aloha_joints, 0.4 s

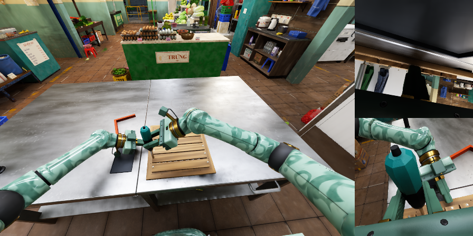R joints 58 25 -63 107 93 -58 -10, 441 81 168, 3 86 -51, 100 -3 0, 32. L joints 47 39 -57 81 127 -55 117, 525 107 30, 15 -86 -50, 99 17 0, 0. Torso joints 283. Base. Head -6 45. Camera 168 -8 561, 70 -7 -71, -10 -100 0
[0.820, 0.683, -1.002, 1.406, 2.219, -0.956, 2.046, 0.00, 1.004, 0.437, -1.095, 1.867, 1.628, -1.012, -0.182, 0.29, 0.283, 0.000, 0.000, 0.000, -0.099, 0.786]

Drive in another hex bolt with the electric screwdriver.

[0.822, 0.682, -1.006, 1.402, 2.213, -0.957, 2.048, 0.00, 0.999, 0.438, -1.098, 1.859, 1.629, -1.012, -0.191, 0.20, 0.283, 0.000, 0.000, 0.000, -0.099, 0.786]
